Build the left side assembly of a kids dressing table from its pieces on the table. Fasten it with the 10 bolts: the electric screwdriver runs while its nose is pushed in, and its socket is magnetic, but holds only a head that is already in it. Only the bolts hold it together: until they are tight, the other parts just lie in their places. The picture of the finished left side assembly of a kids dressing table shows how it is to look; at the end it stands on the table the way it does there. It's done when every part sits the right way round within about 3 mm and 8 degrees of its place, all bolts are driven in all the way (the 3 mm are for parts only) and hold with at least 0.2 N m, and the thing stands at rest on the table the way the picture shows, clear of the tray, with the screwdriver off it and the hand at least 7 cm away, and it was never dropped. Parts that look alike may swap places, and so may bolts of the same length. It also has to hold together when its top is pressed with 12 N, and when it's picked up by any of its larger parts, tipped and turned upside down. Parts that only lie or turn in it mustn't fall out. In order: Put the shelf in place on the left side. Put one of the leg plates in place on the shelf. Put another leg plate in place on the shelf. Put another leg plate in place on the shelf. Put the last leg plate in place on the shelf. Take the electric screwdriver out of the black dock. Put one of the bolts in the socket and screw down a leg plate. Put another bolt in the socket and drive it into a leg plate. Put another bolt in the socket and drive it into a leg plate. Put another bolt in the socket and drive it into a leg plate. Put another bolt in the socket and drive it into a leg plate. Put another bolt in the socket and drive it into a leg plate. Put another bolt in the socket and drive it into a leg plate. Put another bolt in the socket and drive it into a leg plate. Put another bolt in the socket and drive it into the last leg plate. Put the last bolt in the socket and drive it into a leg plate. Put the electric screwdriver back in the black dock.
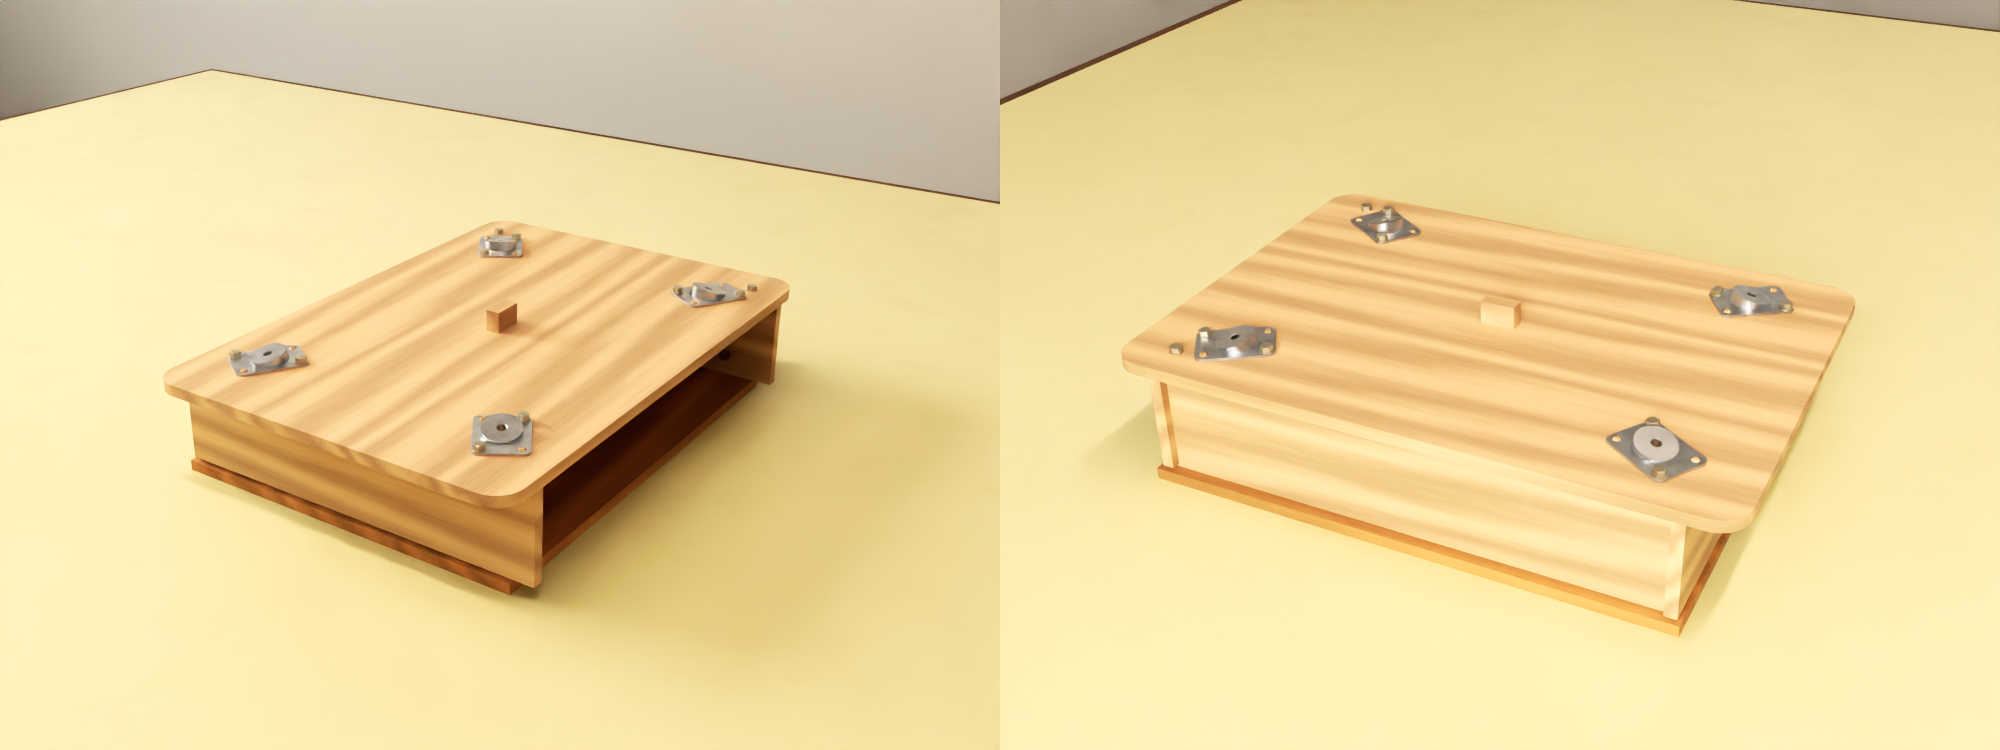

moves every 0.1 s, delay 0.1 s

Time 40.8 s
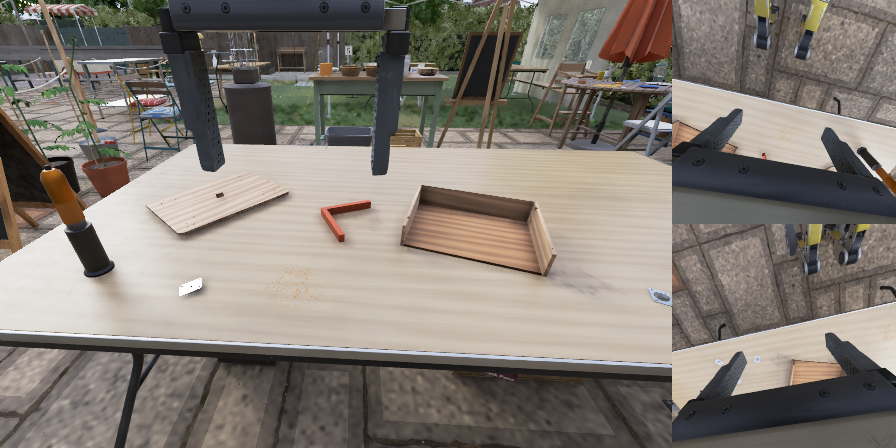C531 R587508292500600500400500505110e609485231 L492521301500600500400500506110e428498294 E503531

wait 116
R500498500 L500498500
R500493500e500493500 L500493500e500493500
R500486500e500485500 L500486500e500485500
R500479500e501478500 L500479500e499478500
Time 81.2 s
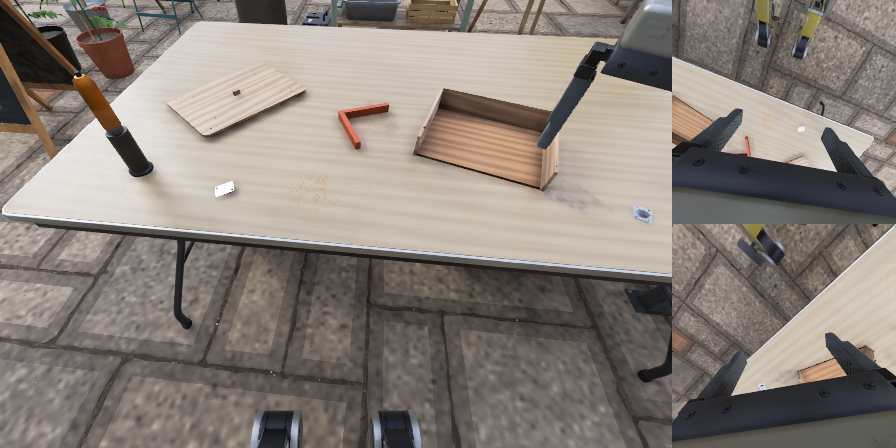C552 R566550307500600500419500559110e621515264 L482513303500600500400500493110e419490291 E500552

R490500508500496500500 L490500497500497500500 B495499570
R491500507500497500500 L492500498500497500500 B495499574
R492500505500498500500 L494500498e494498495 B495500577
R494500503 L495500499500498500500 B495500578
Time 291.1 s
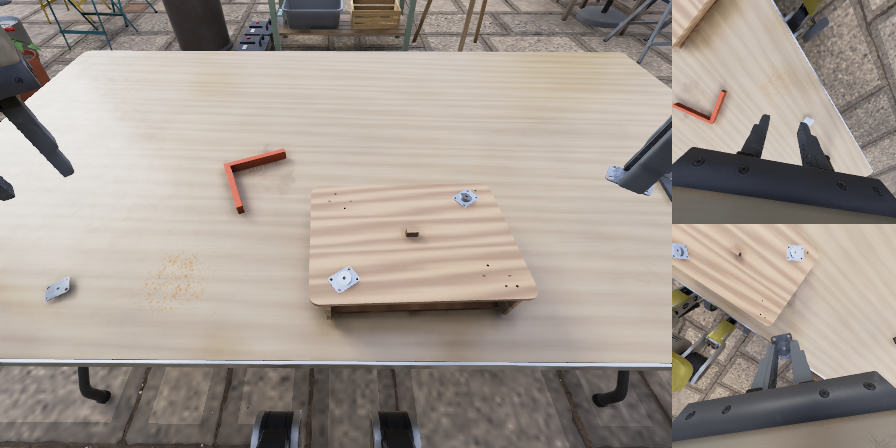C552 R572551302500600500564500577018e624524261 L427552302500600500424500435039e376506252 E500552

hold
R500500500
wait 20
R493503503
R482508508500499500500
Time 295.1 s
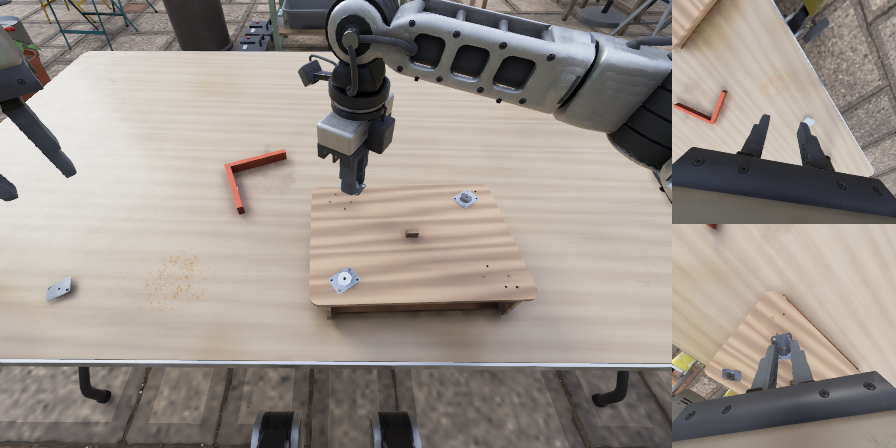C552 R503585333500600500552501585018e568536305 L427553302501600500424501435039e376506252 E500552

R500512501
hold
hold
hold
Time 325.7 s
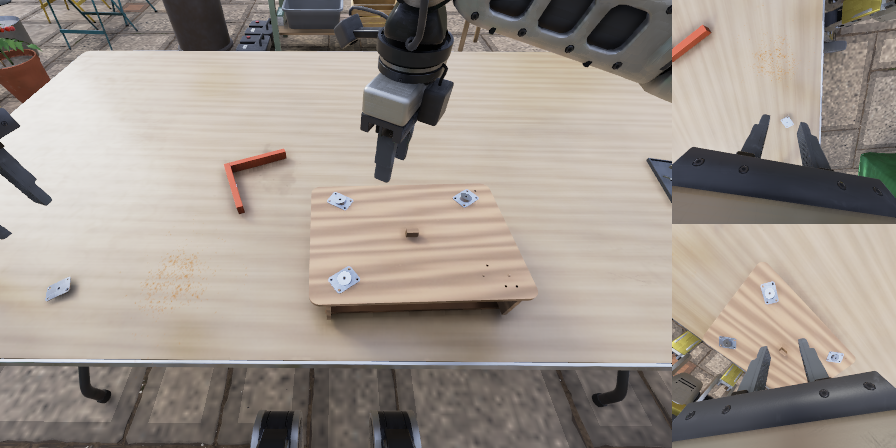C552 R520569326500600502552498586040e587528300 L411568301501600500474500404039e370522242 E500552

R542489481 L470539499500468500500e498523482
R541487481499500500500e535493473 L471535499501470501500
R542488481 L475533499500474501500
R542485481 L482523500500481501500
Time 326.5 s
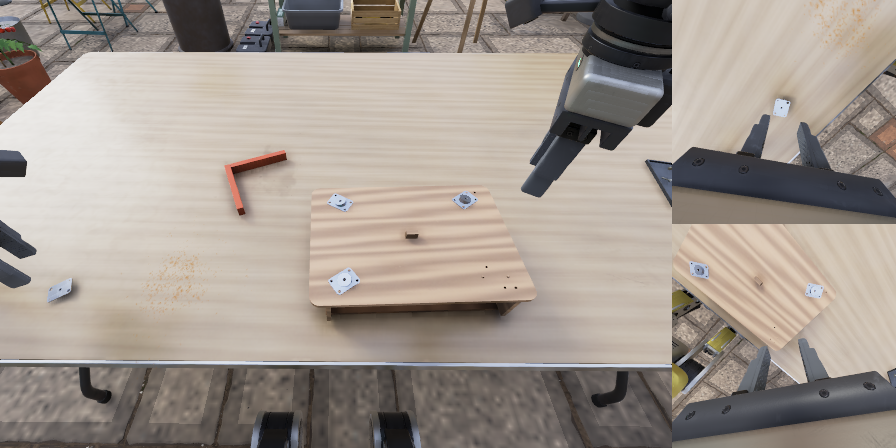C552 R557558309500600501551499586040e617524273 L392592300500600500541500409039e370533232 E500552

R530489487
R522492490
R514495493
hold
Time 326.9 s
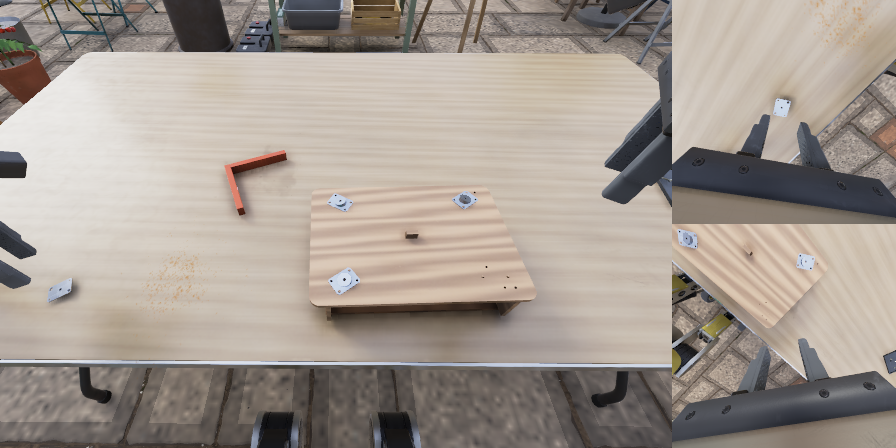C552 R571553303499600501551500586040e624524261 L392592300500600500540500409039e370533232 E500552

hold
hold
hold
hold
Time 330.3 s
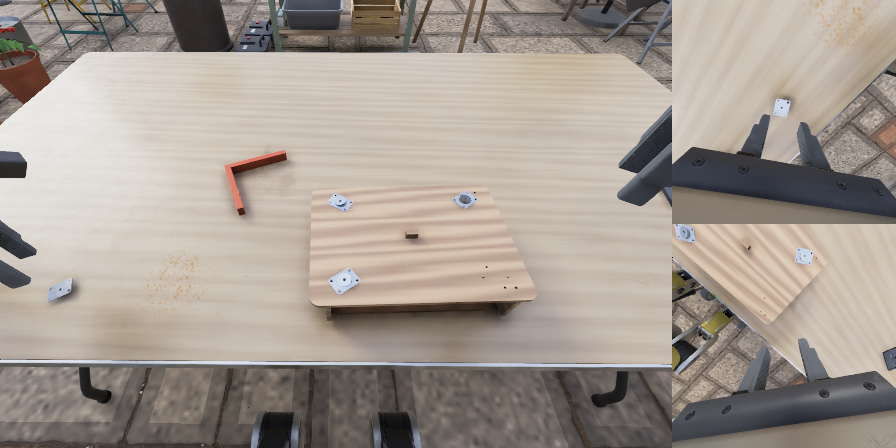C552 R572553302500600500551500586040e624524259 L392592300500600500540500408039e370533232 E500552

L503512503
L505520504500499500503
L506524504
L505523504500500500495
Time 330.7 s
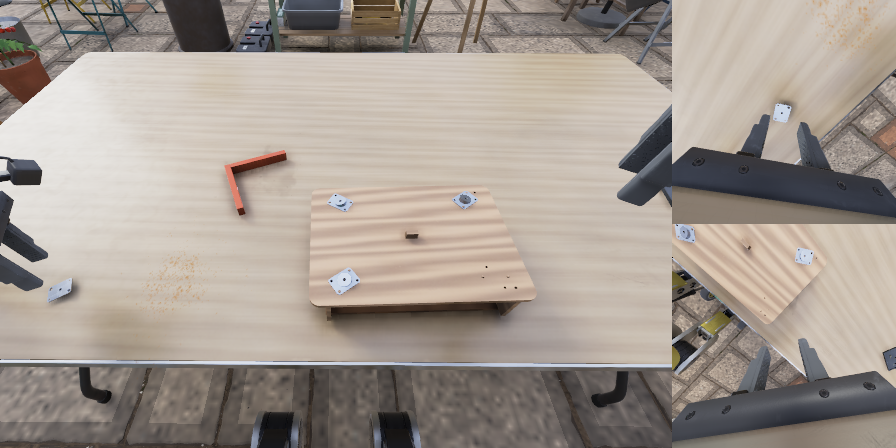C552 R572553302500600500551500586040e624524259 L393597301500600500541500409042e370531234 E500552

L504518503
L502514502
L500512501
L500511500
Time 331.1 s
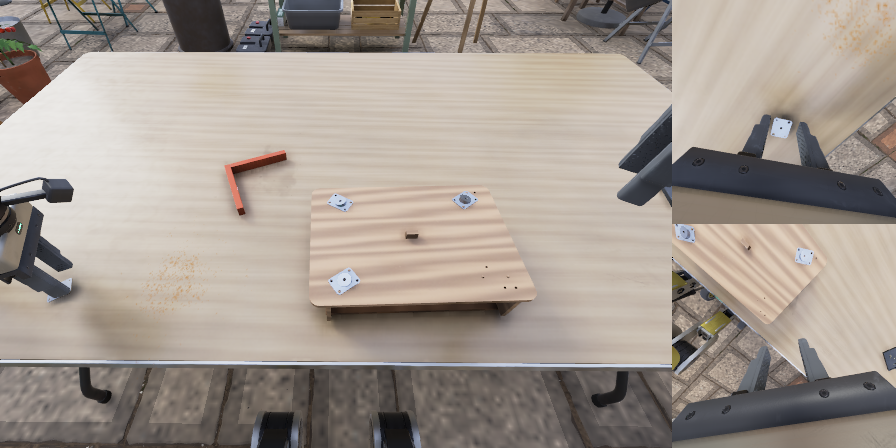C552 R572553302500600500551500586040e624524259 L395606303500600500541500409037e370529239 E500552

L500510499
L500507500e500504501
L500504500
L500501500500500500463
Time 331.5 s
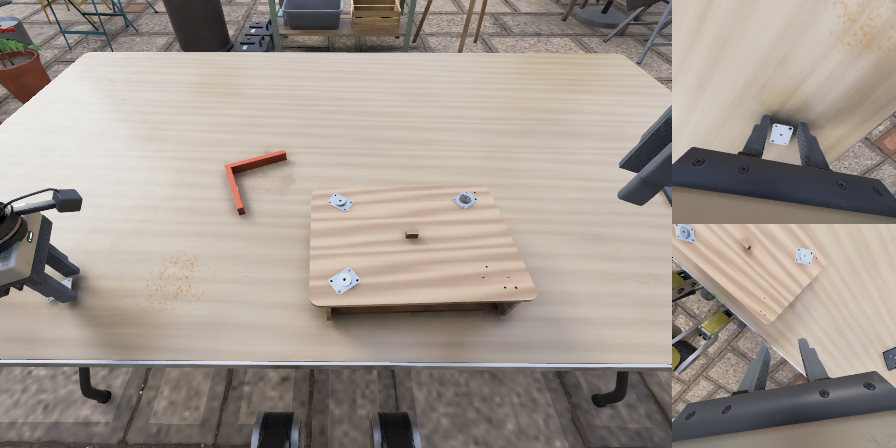C552 R572552302500600500551500586040e624524260 L395609303500600500541500409037e370528240 E500552

hold
hold
hold
hold
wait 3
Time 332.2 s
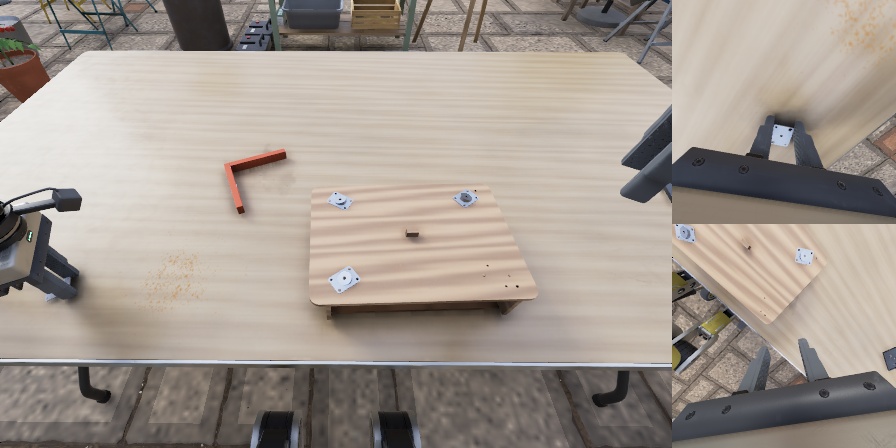C552 R572552302500600500551500586040e624524260 L395609303500600500541500409027e370528240 E500552

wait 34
L501492500
L501480500
L508472501500500497500
L518469503499500493500
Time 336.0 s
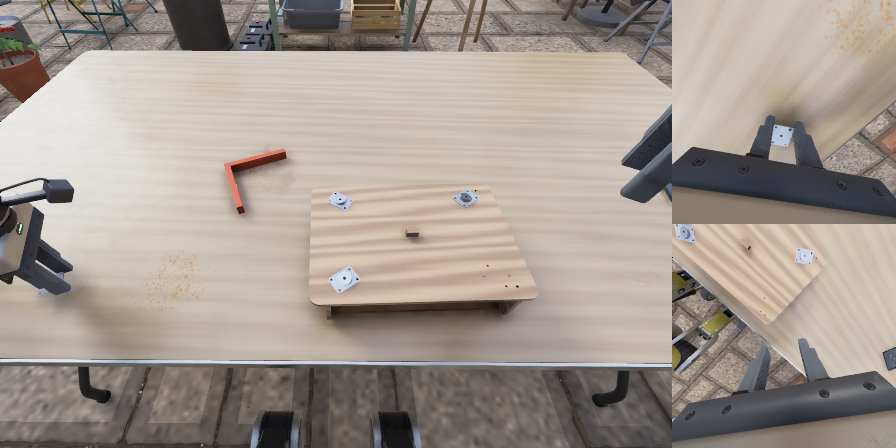C552 R572551302500600500551500586040e624524260 L397602303502600500541500409027e370529238 E500552

L532472505498500489500
L544478506498500484500
L550481507498500482500e502496514
Re500500501 L551481507498499481500
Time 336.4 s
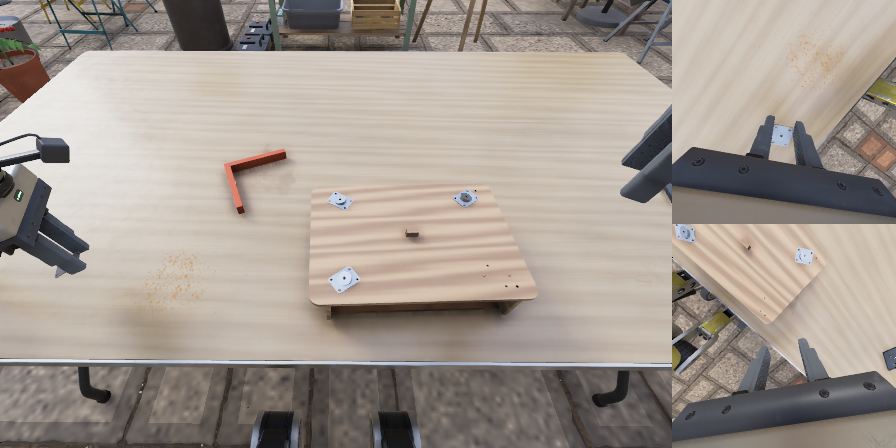C552 R572551302500600500551500586040e624523260 L411592305520598498540490409027e370527241 E500552

R499494500500500501500 L552480508498499480500e503495516
R496487501500500503500e499493502 L552481507499500480500
R485491504499500511500 L551482506498500481500e504499517
R470501507500500522504e503502494 L550479507498500481500
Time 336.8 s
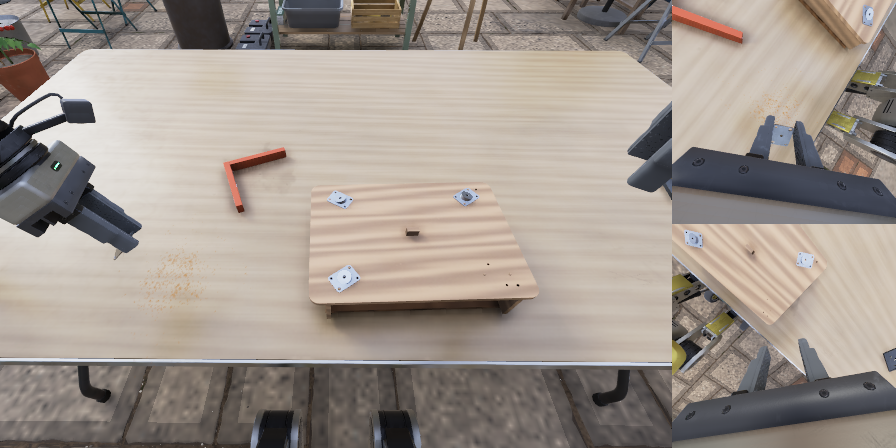C552 R570548303495600500551502586040e624524261 L434584308547588495535477409027e372524248 E500552

R462511508500499529500 L550481507498500480500e505501519
R459511509500500531500 L550479508499499480500
R459511509500500531500 L550481507498499481500
R460509509501500532500 L550480508498499481500
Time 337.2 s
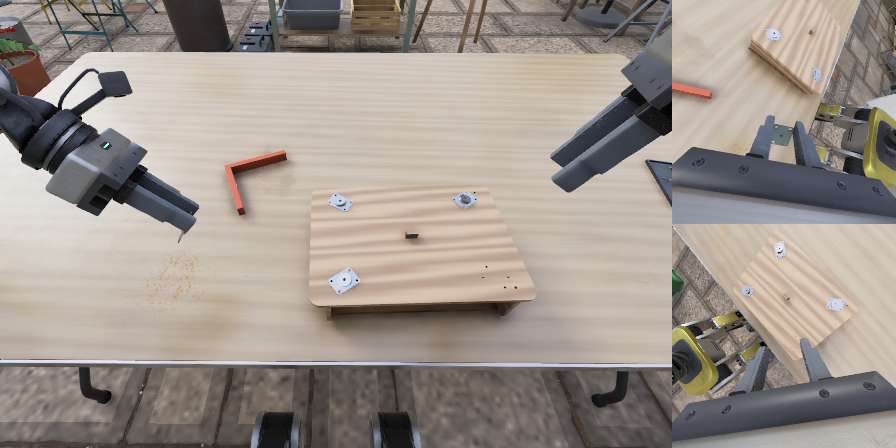C552 R552553307450586499544526586044e626528257 L459574311572569493526463411027e375524260 E500552

R461508509501500532500 L550480508498500481500
R462508509501500532503 L549479508498500480500e513504525
R462508509500500532500e499515501 L548479508498499480500
R463507509500500531494 L547479508498499481500
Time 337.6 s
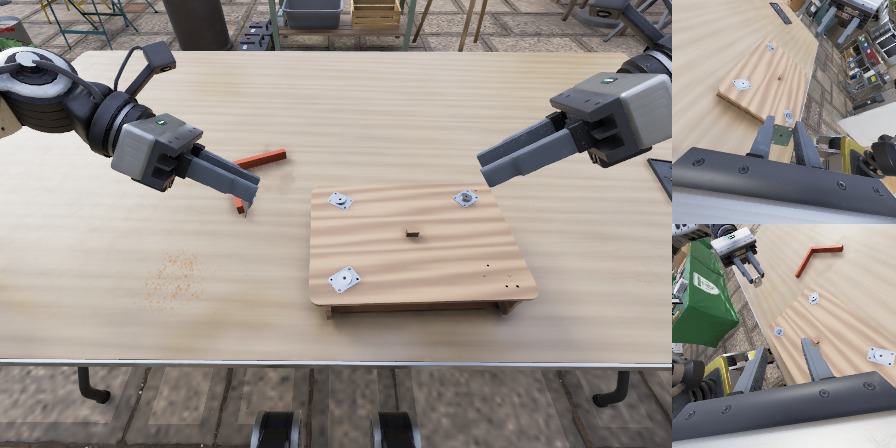C552 R535555311416554499527543586047e626533255 L481563314589545490514454412027e381524271 E500552

R464506509501500531500 L545480507499499482500
R466508509501500531500 L541483507499499483500
R467506507501501527500 L532486506499499487500
R468504505500501521500 L522490505499499491500
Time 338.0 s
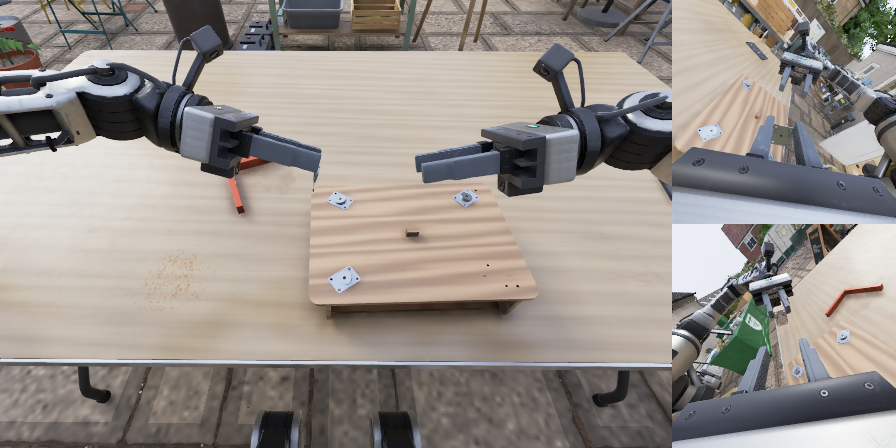C552 R522558314401517499508549587041e623542259 L497557317596524490503451413027e386530279 E500552

R471502503500500513500 L512494502499500495500
R474501502500500506500 L504498501500500498500
R478501501
R482501500
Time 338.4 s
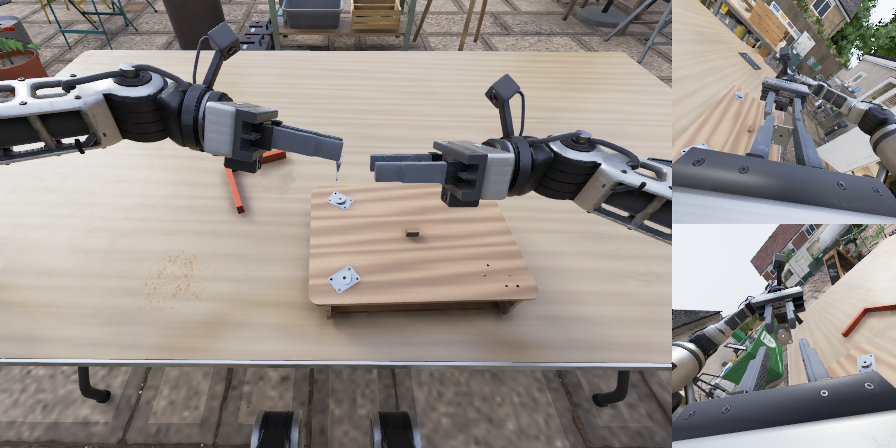C552 R509559316400500499499550587041e617553266 L501554318598518490501450413027e389533282 E500552

R489500500
hold
hold
R500500499
hold
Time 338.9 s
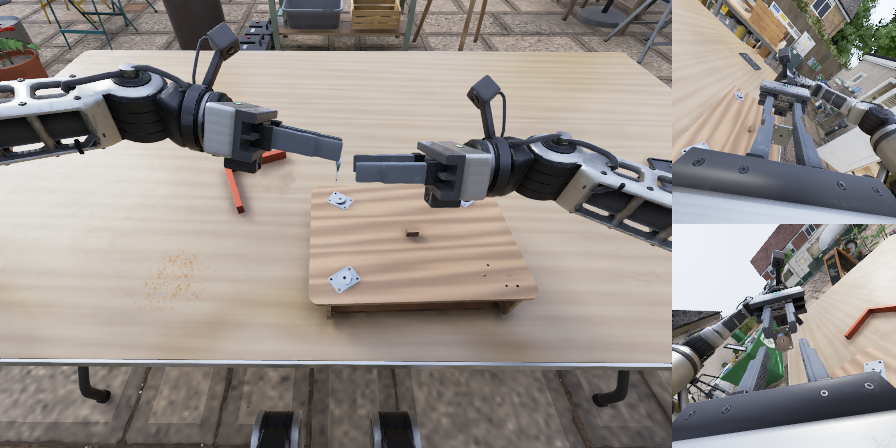C552 R505559316400500500500550587041e615555269 L501555318598518490501450413027e389533282 E500552

R500500500
hold
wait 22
R500500500500500500484
R497500500
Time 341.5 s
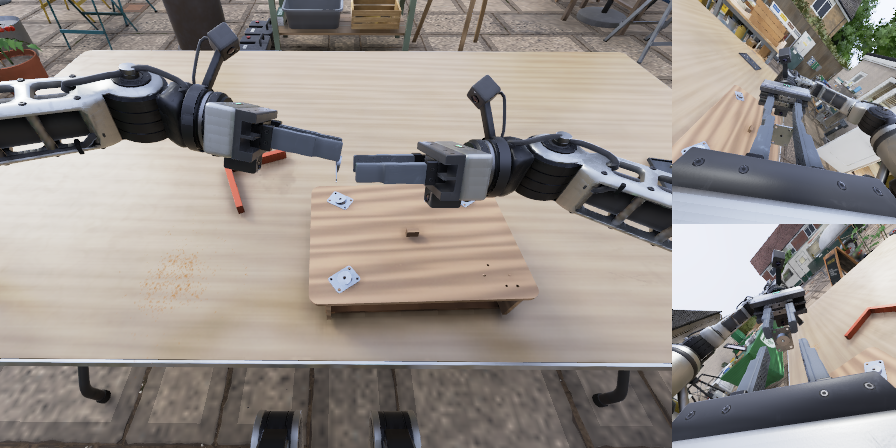C552 R505559316400500500500550587041e615555268 L501555318598518490501450413027e389533282 E500552

R492500499500500500486
R490500499
R491500499
R493501499
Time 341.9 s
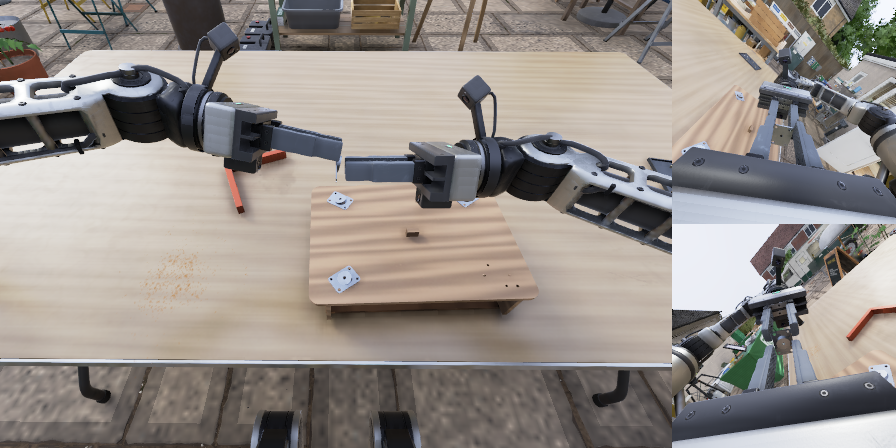C552 R502559315400500500500550587023e613556270 L501555318598518490501450413027e389533282 E500552

R494501500
R496500500
R498500500
R499500500
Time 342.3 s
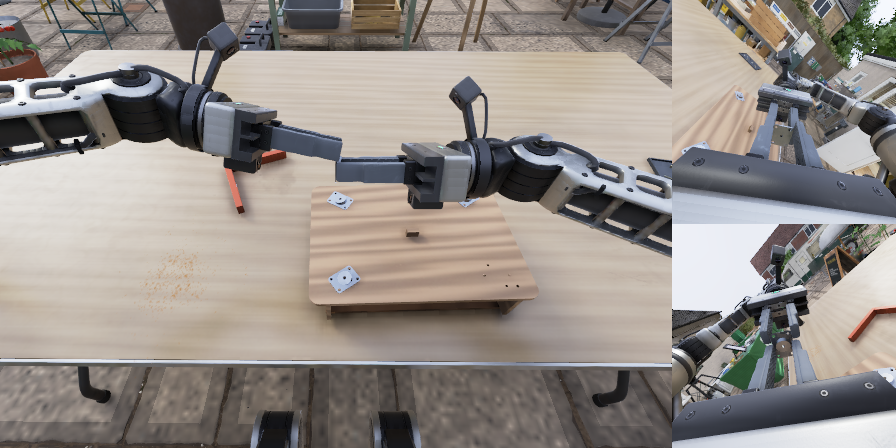C552 R500559315400500500500550587023e612556271 L501555318598518490501450413027e389533282 E500552

R499500500500500500477 L501500500
hold
hold
hold
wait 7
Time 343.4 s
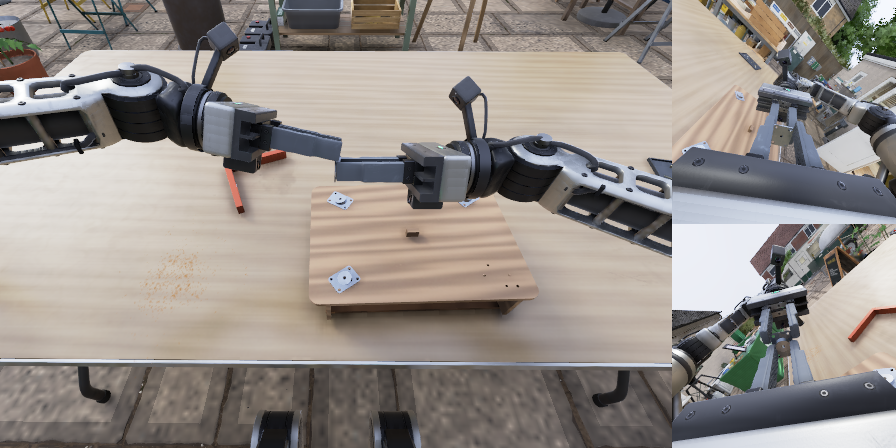C552 R500559315400500500500550587018e612556271 L501555318598518490501450413027e389533282 E500552

L501500500500500500515
hold
hold
hold
L498500500
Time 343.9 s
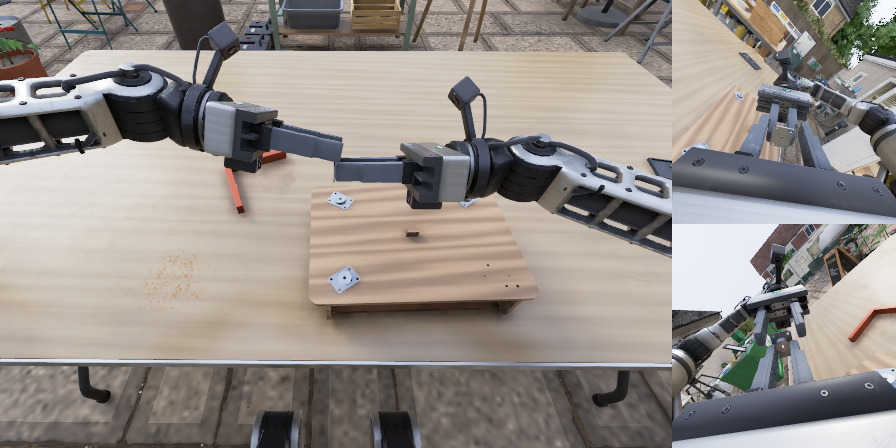C552 R500559315400500500500550587018e612556272 L501555318598518490501450413042e389533282 E500552

L491499501
L484497502
L480496502
L480496501
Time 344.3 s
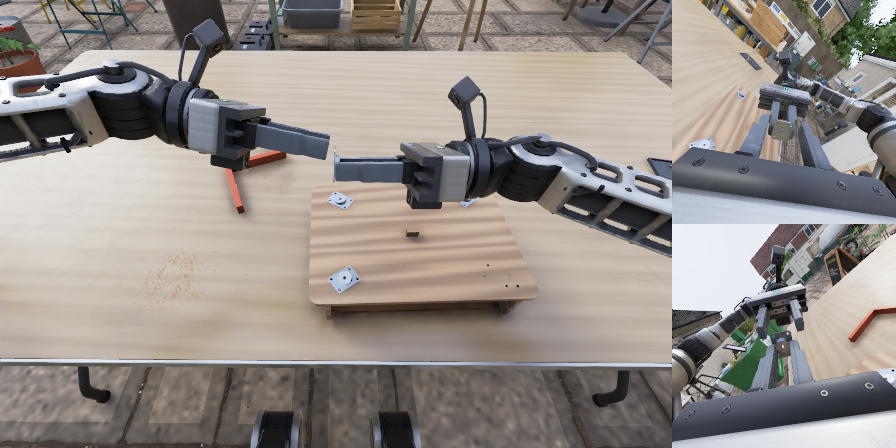C552 R500559315400500500500550587018e612556272 L496554318598518490501450413042e387533280 E500552

L484497501
L490498501
L495499501
hold
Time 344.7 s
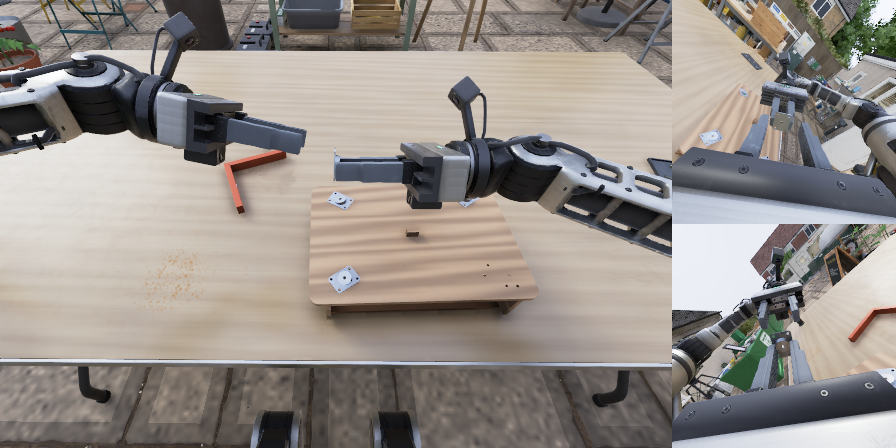C552 R500559315400500500500550587018e612556272 L490553319598518490501450413042e384532276 E500552

hold
hold
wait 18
R508501500500500499500 L492501497502500505500
R518502499500500497500 L480502494505501513503
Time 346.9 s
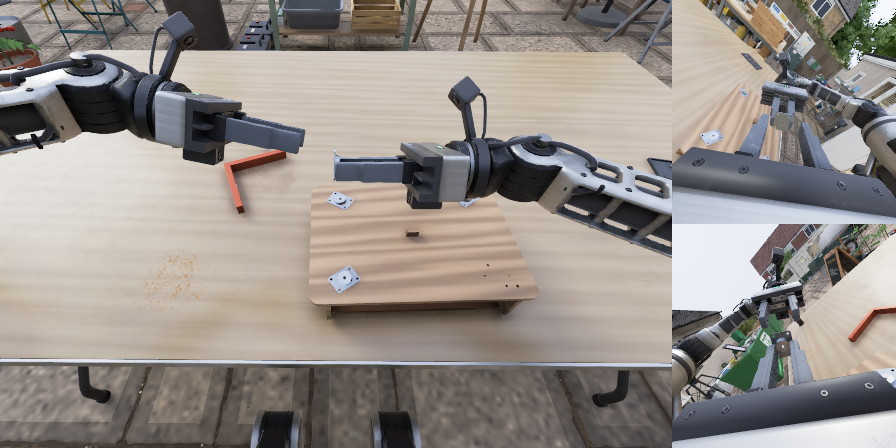C552 R501560315400501500500550587018e613556271 L489553318597521490502451413042e383531275 E500552

R525507495500499489500 L468501490509503521500
R529514492500499478500 L460501488510504526496
R531517490499500472500 L455501487511505529500e489473477
R532518489499500470500 L453502486511506530500
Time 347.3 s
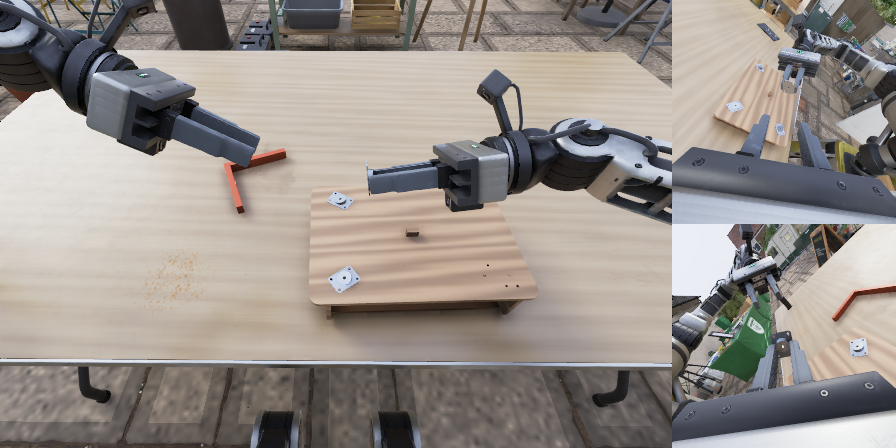C552 R512564313403523499511549587018e618547267 L475553314586551491511464407041e379523268 E500552

R533518489500500470500 L452501487510506531500
R533519490500500470500 L451500487509507531500
R534518490499500470500 L451498487508508531500
R535517490499501470500 L450498487507509531500
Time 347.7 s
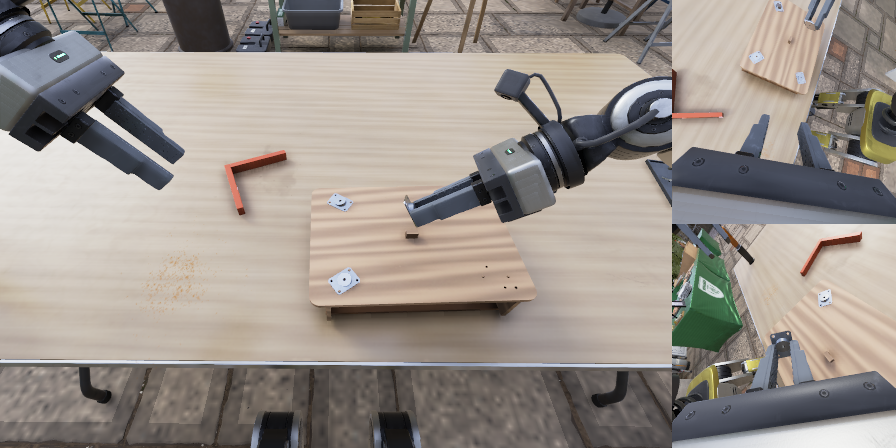C552 R528574307426568499534538586018e624533261 L451554308548587495513488402041e375516258 E500552

R536516490500501469500 L451498488506510530500e500489492
R537515489500500469500 L453497488505509529500
R537514489500500470500 L461496490504507524500
R536513489500500470500e496490510 L472497493502505517500
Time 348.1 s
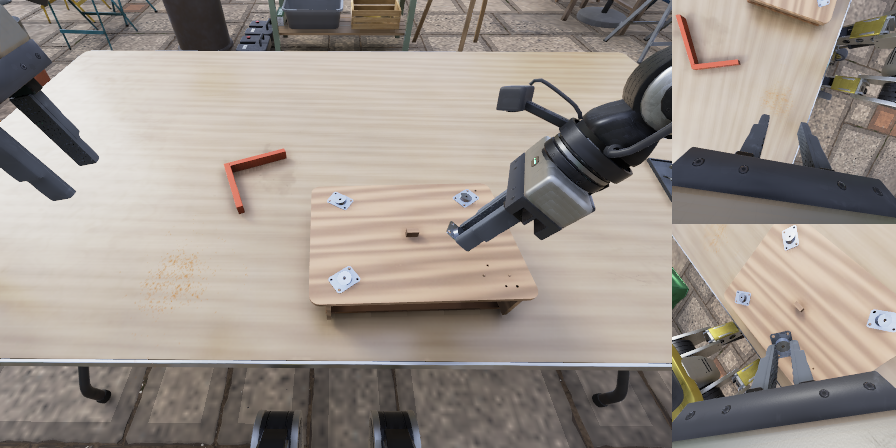C552 R542579303459591500547521586018e624529261 L433553303513599499505499400041e375512255 E500552

R534514490499500472500 L484499496500504510500
R530515491499500475500 L495500498500502504500
R519516494499500483500
R507515498500500493500
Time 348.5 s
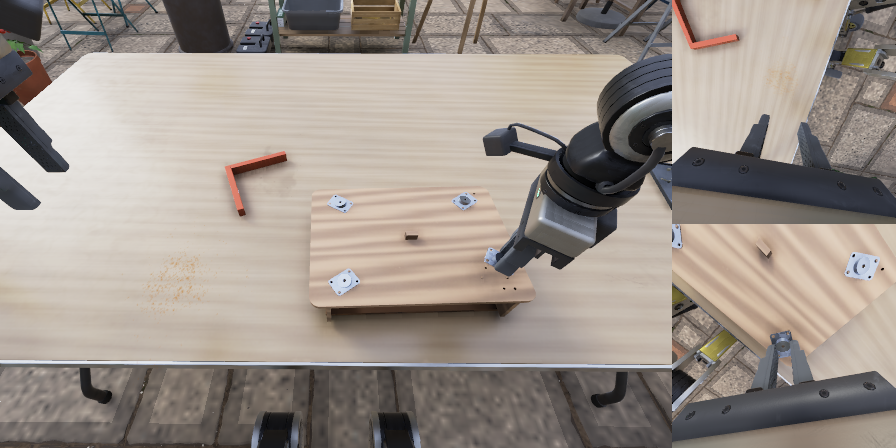C552 R556587299497600500552502585018e622528265 L427554301500600501500501400041e375513254 E500552

R501511499
hold
hold
hold
R500500500
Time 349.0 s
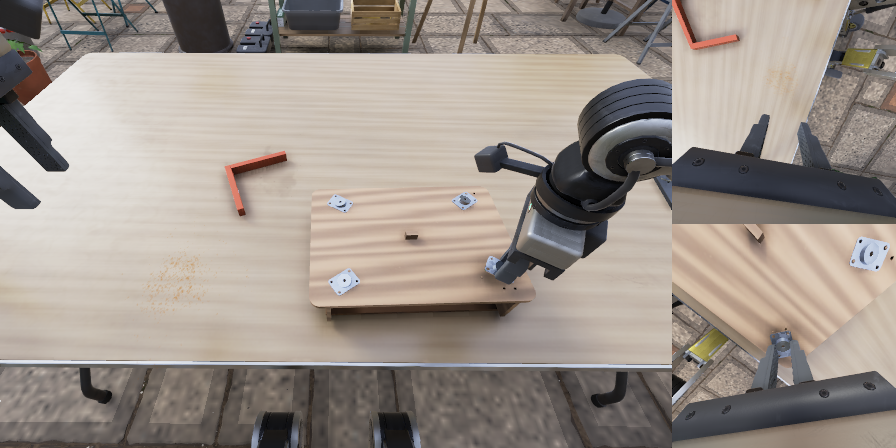C552 R557590299500600500552500585018e621529267 L427554301500600500500500400041e375513254 E500552

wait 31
R500502500
R499506499499500499500
R499509498
R500508499499500499500
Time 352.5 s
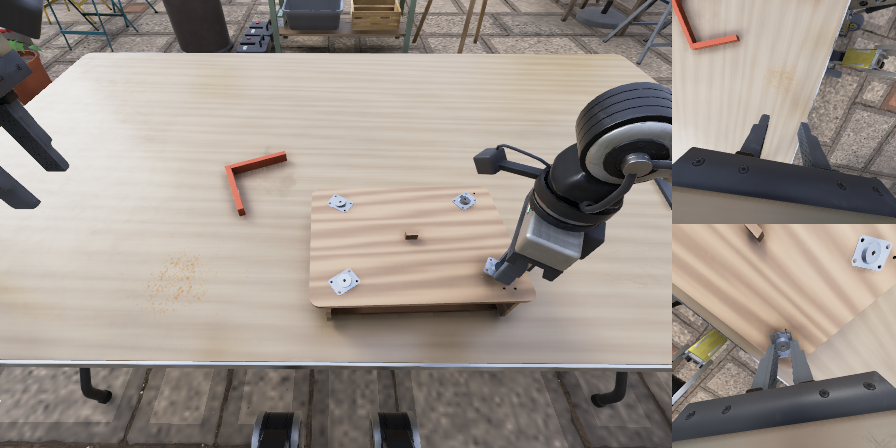C552 R557591299500600500552500585018e621530267 L427554301500600500500500400041e375513254 E500552

R500506500499500499500
R500504500
R500503500
R500502501
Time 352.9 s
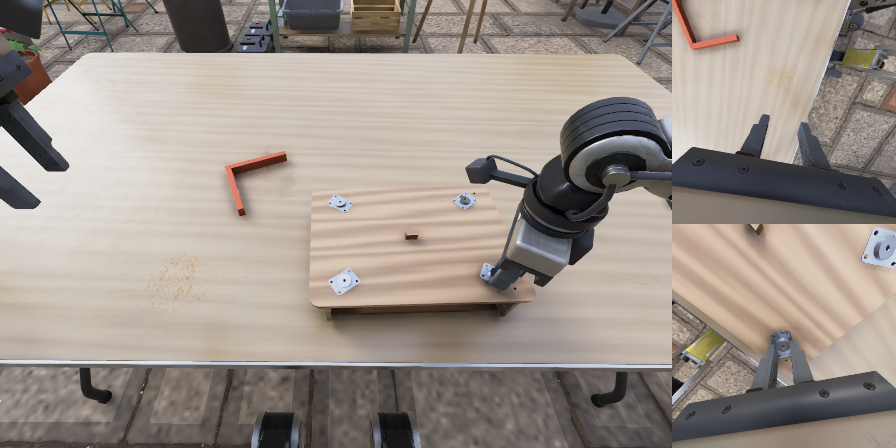C552 R557594299502600498552501585018e620531268 L427554301501600500500500400041e375513254 E500552

hold
hold
R499501500
R499501499
